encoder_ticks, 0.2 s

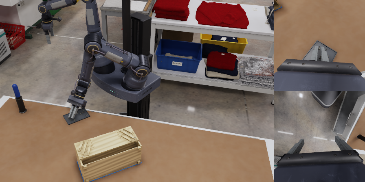R joints 81 -11 28 102 -7 72 -7, 235 -489 311, 0 0 -100, 71 71 0, 110. L joints -42 68 -6 110 -111 47 -25, 474 -7 30, 68 16 -71, 23 -97 0, 10. Torso joints 507. Base. Camera 1134 1082 1186, -60 -51 -62, -66 75 2
2974,1921,2366,3204,1969,2871,1970,110,1573,2825,1983,3301,786,2580,1768,10,507,0,0,2048

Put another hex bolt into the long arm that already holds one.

2974,1921,2365,3204,1969,2871,1970,110,1583,2833,1978,3291,772,2573,1769,10,507,0,0,2048
